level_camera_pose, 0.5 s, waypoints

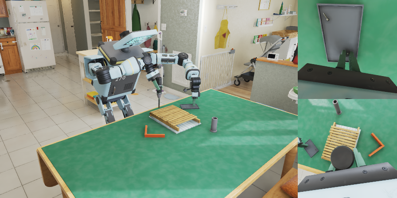R 73 537 1549, 46 86 -23, -45 1 -90, 36. L 382 789 1831, 0 100 0, 14 0 99, 11. Base. Camera 804, 0 37 93, 100 0 0
R518634637546586477455501410036 L596697708500600500514500599011 B500500500

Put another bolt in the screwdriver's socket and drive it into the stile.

R518634637546586477455500410026 L596695708500600500514500599011
